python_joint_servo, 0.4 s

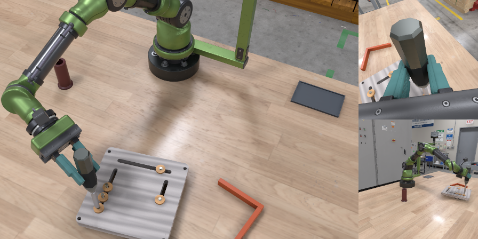R joints 10 47 -2 69 42 92 41, 579 85 205, 24 87 -43, 97 -26 0, 31. Camera 917 466 957, -57 -28 -77, -44 90 1
arm.servo_j([0.176, 0.820, -0.035, 1.196, 0.735, 1.602, 0.708])
arm.gripper.move(0.031)

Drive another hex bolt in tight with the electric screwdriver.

arm.servo_j([0.180, 0.826, -0.033, 1.199, 0.737, 1.602, 0.699])
arm.gripper.move(0.000)
